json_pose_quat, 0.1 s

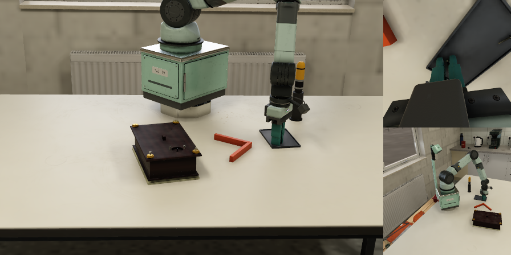R 432 -29 15, 0 0 -100, -17 99 0, 11. Camera 1315 -1418 710, -62 69 -38, 74 68 2
{"arm": {"position": [0.432, -0.029, 0.015], "rotation": [0.001, -0.085, 0.996, -0.001], "gripper": 0.011}}

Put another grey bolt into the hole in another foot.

{"arm": {"position": [0.433, -0.028, 0.015], "rotation": [0.001, -0.085, 0.996, 0.000]}}
